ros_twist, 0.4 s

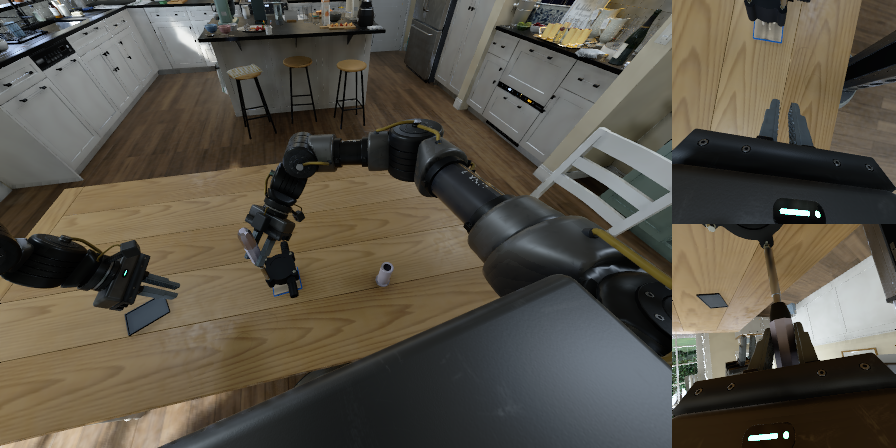R 457 65 1002, -47 62 -63, -80 -60 0, 28. L 457 272 969, -8 -49 -87, -99 15 0, 14. Base. Camera 122 -26 1491, 59 -22 -78, -35 -94 0

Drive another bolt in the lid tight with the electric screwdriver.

right_twist: {linear: {x: 0.000, y: 0.000, z: -0.026}, angular: {x: 0.00, y: 0.00, z: 0.00}}
right_gripper: {position: 0.000}
left_twist: {linear: {x: 0.000, y: 0.000, z: 0.000}, angular: {x: 0.00, y: 0.00, z: 0.00}}
left_gripper: {position: 0.014}
cmd_vel: {linear: {x: 0.000, y: 0.000}, angular: {z: 0.000}}
